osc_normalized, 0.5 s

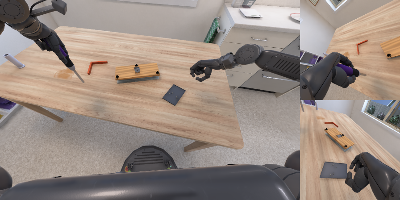R 482 -270 155, -13 28 -95, 87 49 2, 2, tips 17 35 106, 18 59 107, 6 43 74, -10 40 66, -22 39 60. L 502 328 292, -8 2 -100, -90 -42 6, 22, tips 15 -27 124, 23 -64 125, 5 -65 125, -10 -42 56, -22 -42 51. Base. Head -3 53. Camera 109 -4 556, 53 -4 -85, -6 -100 1

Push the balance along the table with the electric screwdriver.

[-0.001, -0.002, 0.000, 0.000, 0.000, 0.000, 0.97, 0.000, 0.000, 0.000, 0.000, 0.000, 0.000, 0.000, 0.000, 0.000, 0.000, 0.000, 0.000, 0.000, 0.000, 0.000, -0.001, -0.001, 0.001, 0.000, 0.000, 0.000, 0.84, 0.000, 0.000, 0.000, 0.000, 0.000, 0.000, 0.000, 0.000, 0.000, 0.000, 0.000, 0.000, 0.000, 0.000, 0.000, 0.000, 0.000, 0.000, 0.000, 0.000]
